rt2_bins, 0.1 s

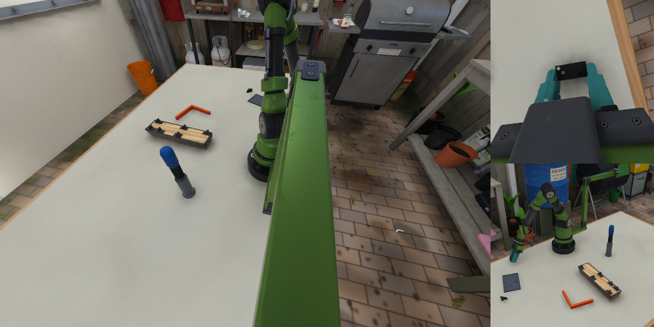R -77 -361 23, -7 -42 -90, -99 17 0, 39. Camera -3 427 540, 14 -60 -78, -97 -23 0

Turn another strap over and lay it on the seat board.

0 131 128 133 131 125 126 255
